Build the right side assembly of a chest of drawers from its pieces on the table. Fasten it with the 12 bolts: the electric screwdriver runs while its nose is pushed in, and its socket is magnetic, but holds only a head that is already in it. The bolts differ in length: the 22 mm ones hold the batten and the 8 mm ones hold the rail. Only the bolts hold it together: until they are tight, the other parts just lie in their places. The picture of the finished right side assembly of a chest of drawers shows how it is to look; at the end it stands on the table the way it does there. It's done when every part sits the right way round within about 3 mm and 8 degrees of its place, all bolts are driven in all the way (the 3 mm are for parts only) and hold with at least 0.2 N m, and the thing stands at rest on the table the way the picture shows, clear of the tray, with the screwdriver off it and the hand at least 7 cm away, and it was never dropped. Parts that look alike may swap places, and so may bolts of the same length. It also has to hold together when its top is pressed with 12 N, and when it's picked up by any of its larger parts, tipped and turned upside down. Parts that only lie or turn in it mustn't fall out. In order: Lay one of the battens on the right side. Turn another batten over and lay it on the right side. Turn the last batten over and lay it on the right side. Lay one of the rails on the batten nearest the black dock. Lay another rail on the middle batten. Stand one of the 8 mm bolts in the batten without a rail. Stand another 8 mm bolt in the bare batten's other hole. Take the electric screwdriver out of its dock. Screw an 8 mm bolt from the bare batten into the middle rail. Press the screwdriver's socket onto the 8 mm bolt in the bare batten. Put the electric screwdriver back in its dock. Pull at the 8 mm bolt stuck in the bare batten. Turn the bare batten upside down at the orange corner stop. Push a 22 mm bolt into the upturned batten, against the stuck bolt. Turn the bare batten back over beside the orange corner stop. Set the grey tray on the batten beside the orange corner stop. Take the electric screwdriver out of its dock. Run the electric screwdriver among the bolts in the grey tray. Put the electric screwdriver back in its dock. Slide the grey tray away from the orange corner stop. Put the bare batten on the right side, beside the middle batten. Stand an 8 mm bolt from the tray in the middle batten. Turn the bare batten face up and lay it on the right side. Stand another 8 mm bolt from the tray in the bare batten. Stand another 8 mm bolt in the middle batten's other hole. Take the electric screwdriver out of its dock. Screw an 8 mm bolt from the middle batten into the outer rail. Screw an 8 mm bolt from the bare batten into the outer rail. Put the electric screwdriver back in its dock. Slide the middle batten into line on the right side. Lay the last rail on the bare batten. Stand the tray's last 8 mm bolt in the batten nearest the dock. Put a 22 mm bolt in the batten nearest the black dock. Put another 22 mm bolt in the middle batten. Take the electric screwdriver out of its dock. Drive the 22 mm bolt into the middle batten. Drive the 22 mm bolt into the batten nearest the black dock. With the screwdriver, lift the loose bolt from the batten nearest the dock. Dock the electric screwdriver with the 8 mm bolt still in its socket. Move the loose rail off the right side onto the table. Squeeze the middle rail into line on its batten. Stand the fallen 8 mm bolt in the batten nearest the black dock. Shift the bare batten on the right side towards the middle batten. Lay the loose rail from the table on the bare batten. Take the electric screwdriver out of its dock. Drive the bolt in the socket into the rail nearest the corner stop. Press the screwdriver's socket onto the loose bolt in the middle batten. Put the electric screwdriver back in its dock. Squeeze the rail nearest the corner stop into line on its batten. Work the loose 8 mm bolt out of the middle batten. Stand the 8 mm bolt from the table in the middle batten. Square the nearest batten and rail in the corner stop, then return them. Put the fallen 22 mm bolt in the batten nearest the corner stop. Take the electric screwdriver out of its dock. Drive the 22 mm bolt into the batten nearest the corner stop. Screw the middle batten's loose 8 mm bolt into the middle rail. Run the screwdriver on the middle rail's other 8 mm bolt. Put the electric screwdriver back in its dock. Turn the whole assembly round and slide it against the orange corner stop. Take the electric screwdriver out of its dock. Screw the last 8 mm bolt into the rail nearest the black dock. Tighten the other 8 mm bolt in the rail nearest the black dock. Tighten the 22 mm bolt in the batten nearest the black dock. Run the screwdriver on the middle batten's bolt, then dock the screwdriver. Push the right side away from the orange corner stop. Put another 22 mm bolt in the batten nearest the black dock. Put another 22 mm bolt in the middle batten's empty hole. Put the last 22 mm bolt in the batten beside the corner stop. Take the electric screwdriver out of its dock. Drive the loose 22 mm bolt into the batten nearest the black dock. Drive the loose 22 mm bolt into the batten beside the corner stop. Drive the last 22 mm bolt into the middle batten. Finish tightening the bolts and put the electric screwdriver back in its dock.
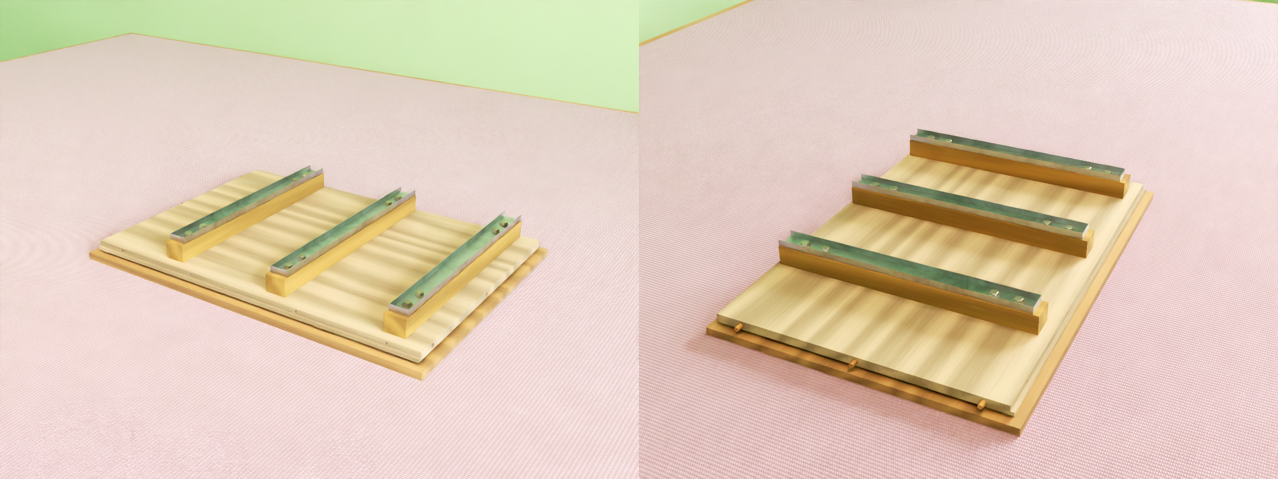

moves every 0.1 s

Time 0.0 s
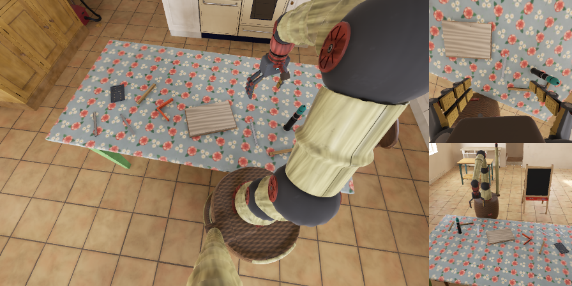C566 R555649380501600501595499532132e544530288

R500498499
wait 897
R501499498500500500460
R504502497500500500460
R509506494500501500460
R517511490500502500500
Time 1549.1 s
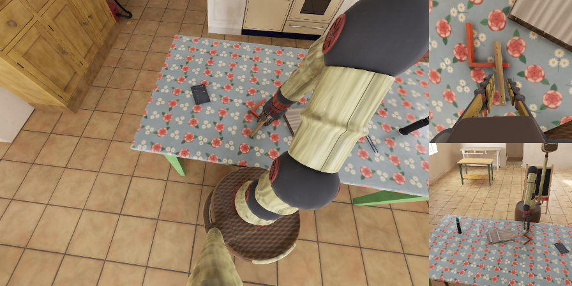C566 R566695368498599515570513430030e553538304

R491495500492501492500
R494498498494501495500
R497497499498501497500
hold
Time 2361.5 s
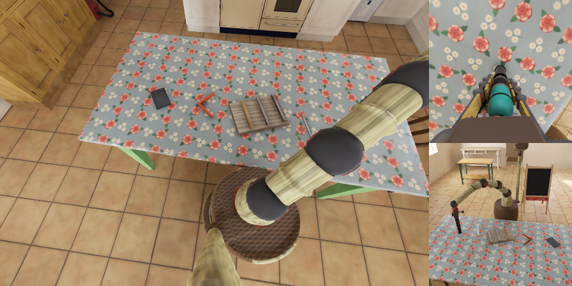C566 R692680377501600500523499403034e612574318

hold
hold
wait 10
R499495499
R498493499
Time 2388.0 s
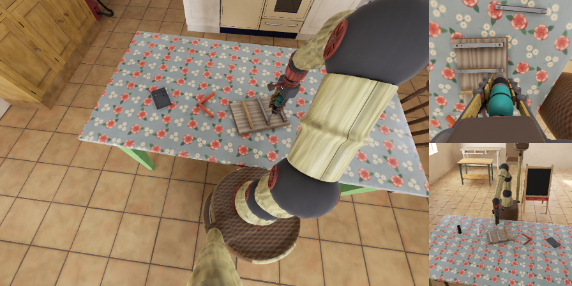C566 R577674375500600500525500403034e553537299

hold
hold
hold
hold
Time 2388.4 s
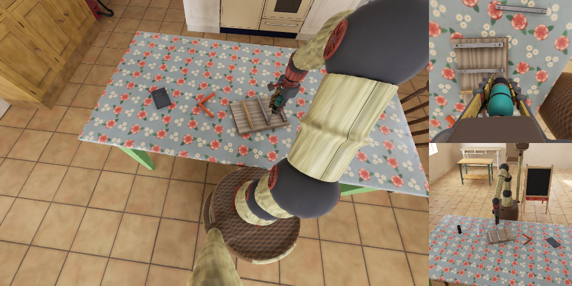C566 R577674375500600500525500403034e553537299

hold
hold
hold
hold
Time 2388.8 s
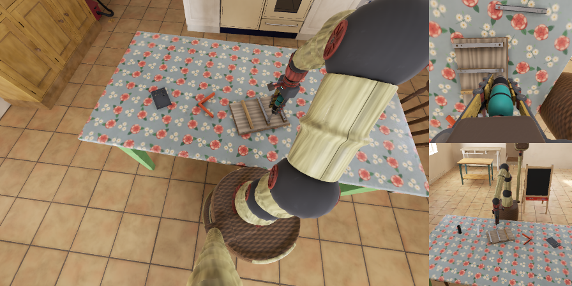C566 R577674375500600500525500403034e553537299

R500496498
hold
R500496499
hold
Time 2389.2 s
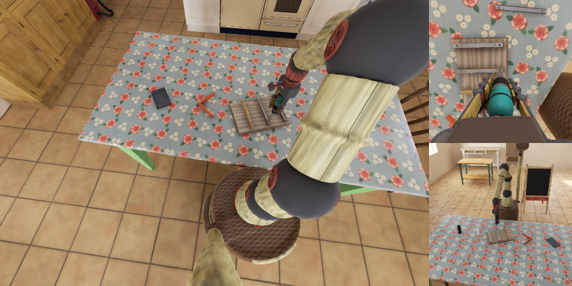C566 R578674375500600500525500403034e553537299

hold
R500498498
R500499498
hold
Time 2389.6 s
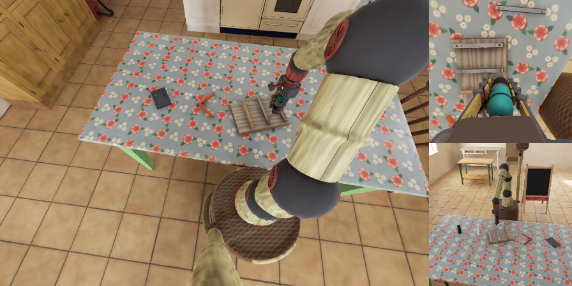C566 R578674375500600500525500403034e553537299

R499500499
hold
R499497499
hold
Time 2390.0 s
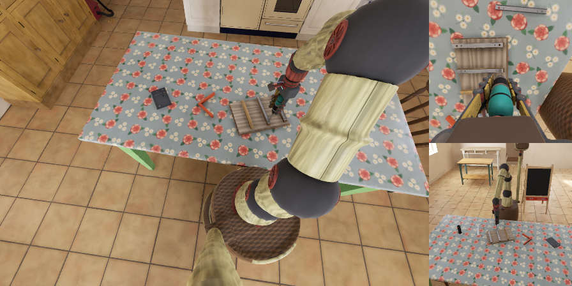C566 R578674375500600500525500403034e553537299

hold
hold
hold
hold
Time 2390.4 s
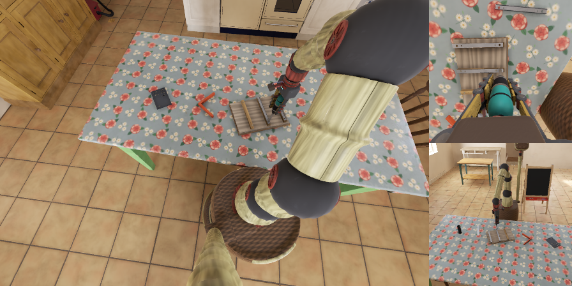C566 R578674375500600500525500403034e553537299

hold
hold
hold
hold
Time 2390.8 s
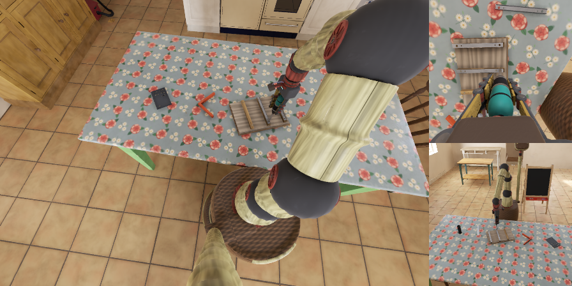C566 R578674375500600500525500403034e553537299

hold
hold
hold
hold
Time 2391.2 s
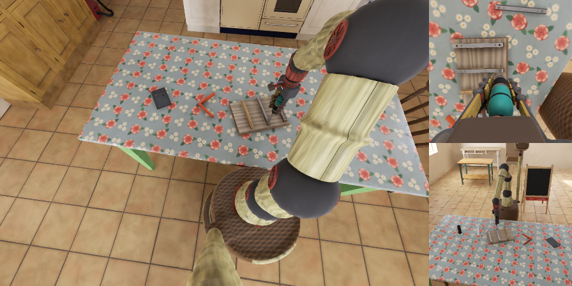C566 R578674375500600500525500403034e553537299

hold
hold
hold
hold
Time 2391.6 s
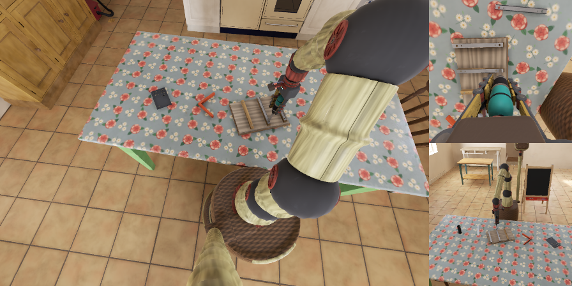C566 R578674375500600500525500403034e553537299

hold
hold
hold
hold
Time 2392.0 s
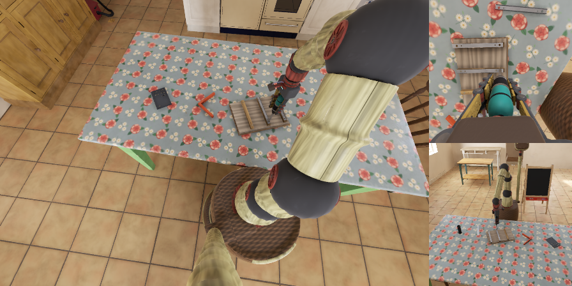C566 R578674375500600500525500403034e553537299

hold
hold
hold
hold
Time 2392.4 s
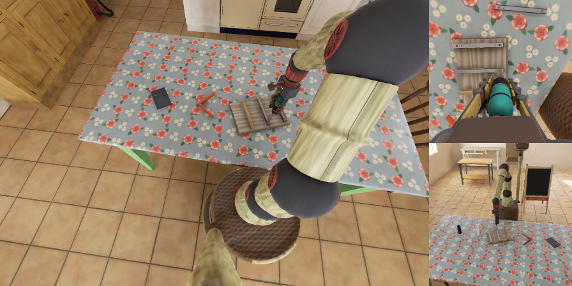C566 R578674375500600500525500403034e553537299

hold
hold
hold
hold
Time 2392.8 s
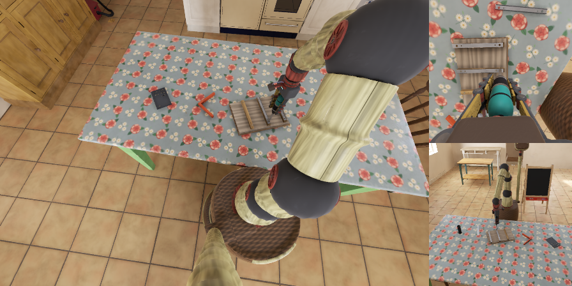C566 R578674375500600500525500403034e553537299

hold
hold
hold
hold
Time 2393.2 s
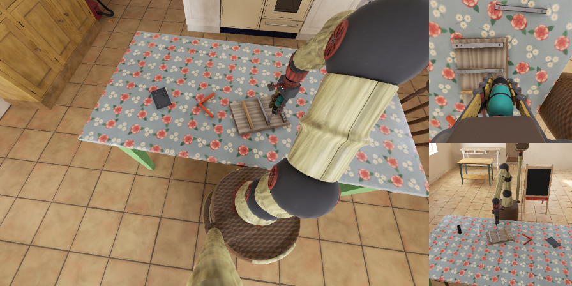C566 R578674375500600500525500403034e553537299

hold
hold
hold
hold
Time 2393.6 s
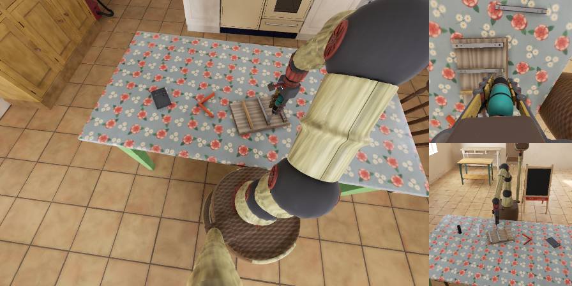C566 R578674375500600500525500403034e553537299

hold
hold
hold
hold
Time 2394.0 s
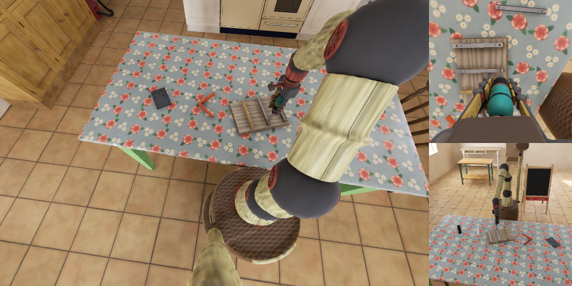C566 R578674375500600500525500403034e553537299

hold
hold
hold
hold
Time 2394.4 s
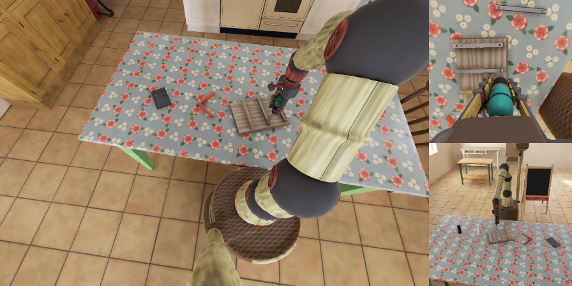C566 R578674375500600500525500403034e553537299

hold
hold
hold
hold
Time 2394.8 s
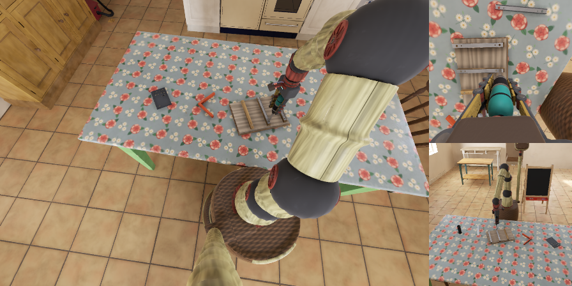C566 R578674375500600500525500403034e553537299

hold
hold
hold
hold
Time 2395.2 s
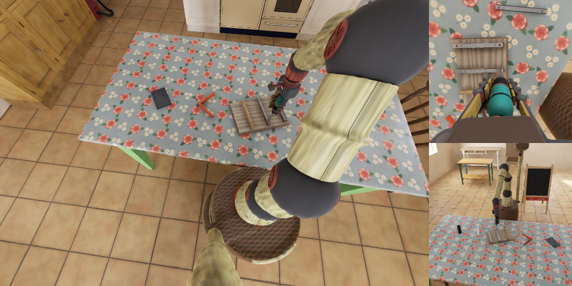C566 R578674375500600500525500403034e553537299

hold
hold
hold
hold
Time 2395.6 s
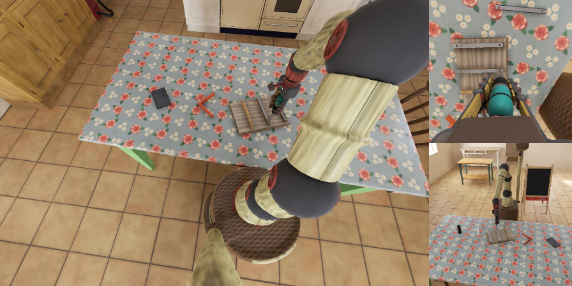C566 R578674375500600500525500403034e553537299

hold
hold
hold
R500499498
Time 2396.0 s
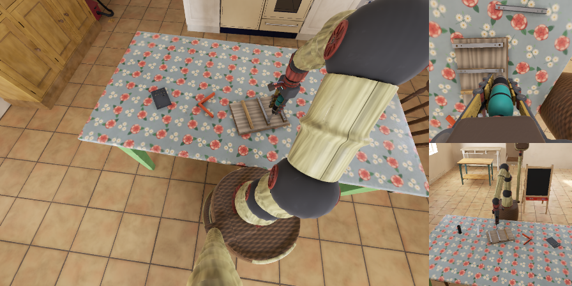C566 R578674375500600500525500403034e553537299

R500501498
R500503498
hold
R499502498
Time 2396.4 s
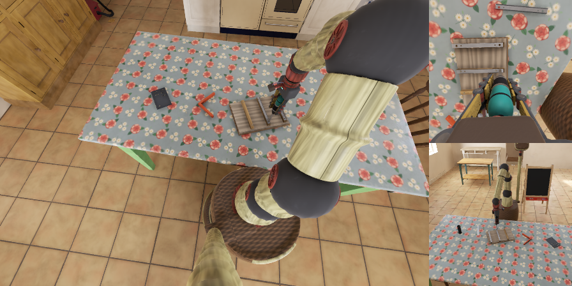C566 R578675375500600500525500403034e553537300

hold
hold
hold
R500502498
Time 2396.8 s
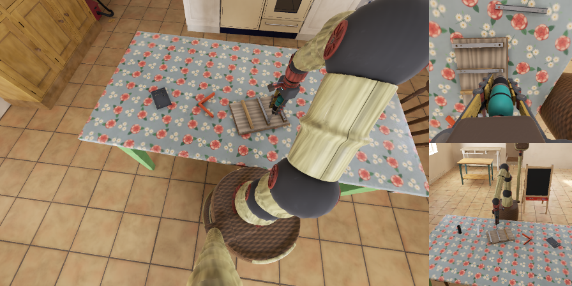C566 R578675375500600500525500403034e553537300

hold
hold
hold
hold
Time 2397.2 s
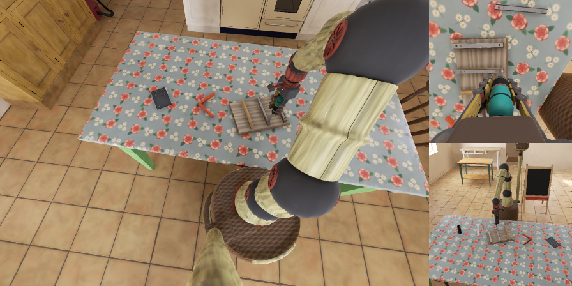C566 R578675375501600500525500403034e553537300

hold
R499503498
R499502498
R498501498
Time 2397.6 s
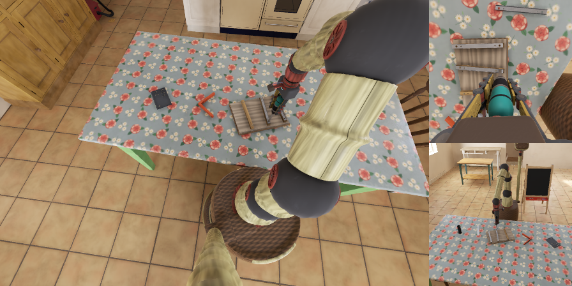C566 R578675375501600500525500403034e553537300

hold
hold
hold
hold
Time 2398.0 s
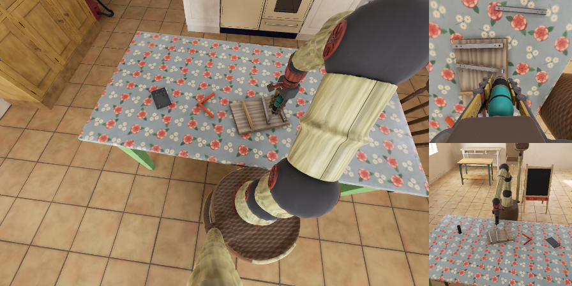C566 R578675375501600500525500403034e553537300

hold
hold
hold
hold
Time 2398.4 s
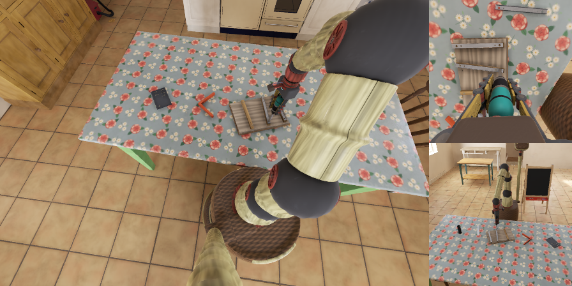C566 R578675375501600500525500403034e553537300

hold
hold
hold
hold
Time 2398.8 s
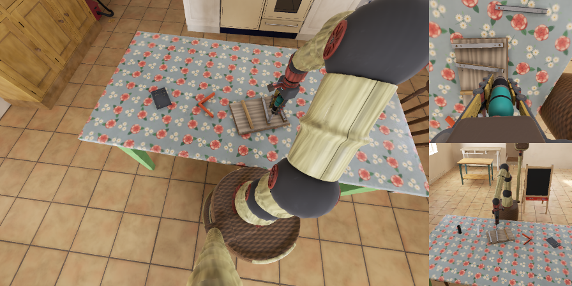C566 R578675375501600500525500403034e553537300

hold
hold
hold
hold
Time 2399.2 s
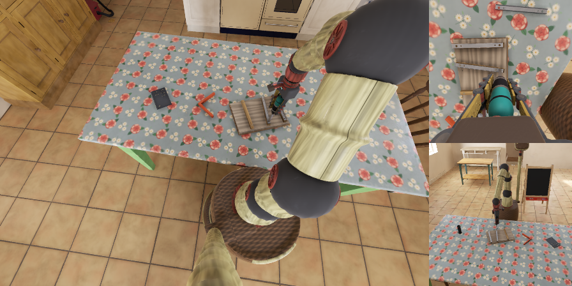C566 R578675375501600500525500403034e553537300

hold
hold
hold
hold
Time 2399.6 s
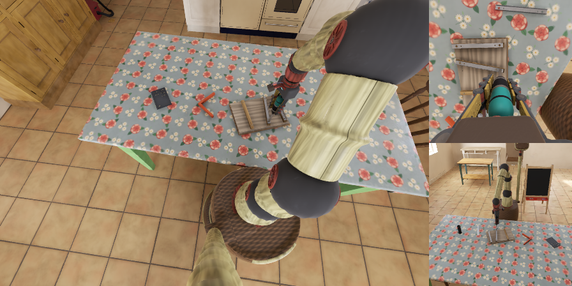C566 R578675375501600500525500403034e553537300

hold
hold
hold
hold
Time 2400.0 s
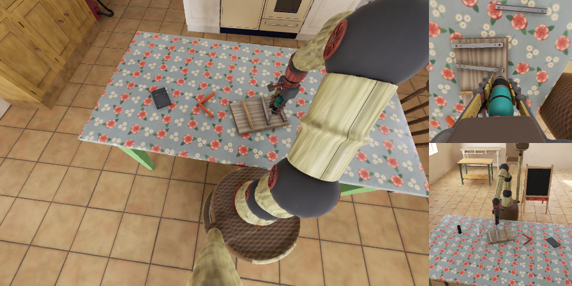C566 R578675375501600500525500403034e553537300

hold
hold
hold
hold
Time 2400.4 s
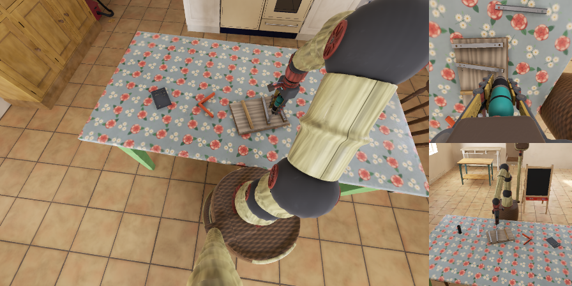C566 R578675375501600500525500403034e553537300

hold
hold
R500500498
R500498498
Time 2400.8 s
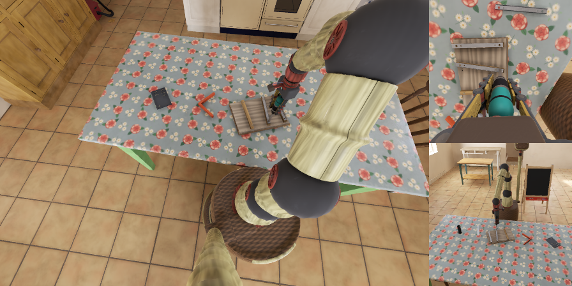C566 R578675375501600500525500403034e553537300

R500496498
hold
hold
hold
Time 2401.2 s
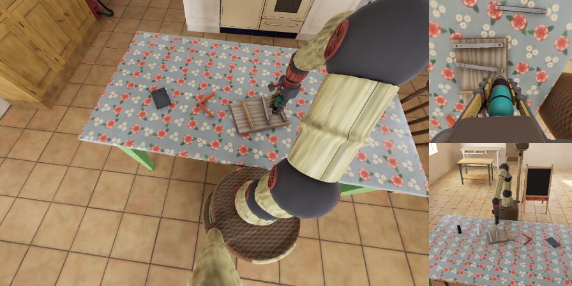C566 R578674375500600500525500403034e553537299

hold
hold
hold
hold
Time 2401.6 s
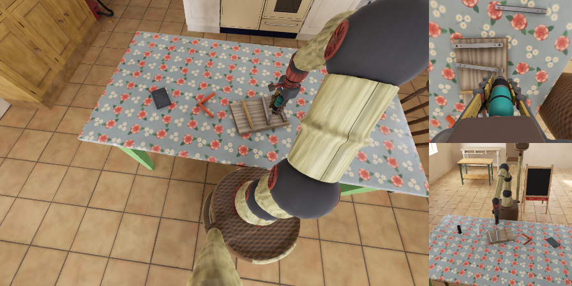C566 R578674375500600500525500403034e553537299

hold
hold
hold
hold
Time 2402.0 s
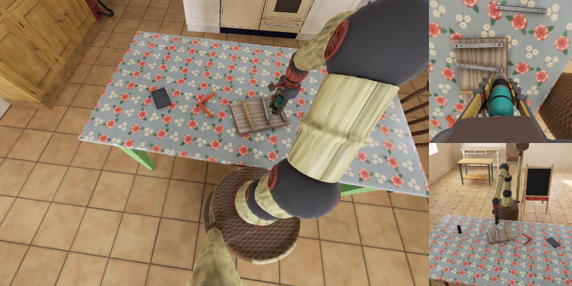C566 R578674375500600500525500403034e553537299

hold
hold
hold
hold
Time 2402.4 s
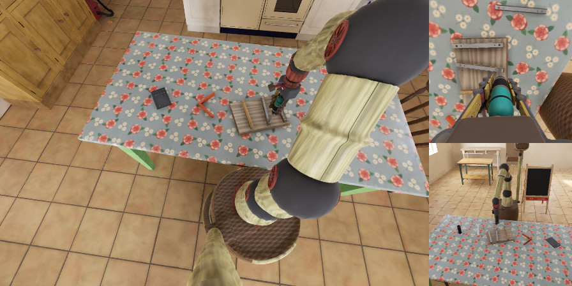C566 R578674375500600500525500403034e553537299

hold
hold
hold
hold
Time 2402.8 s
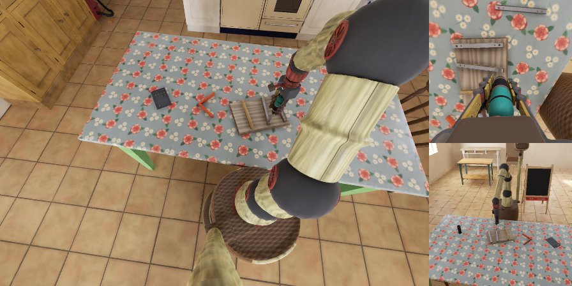C566 R578674375500600500525500403034e553537299

hold
hold
hold
hold
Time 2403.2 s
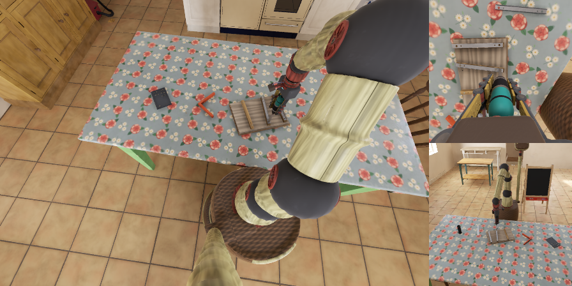C566 R578674375500600500525500403034e553537299

hold
hold
hold
hold
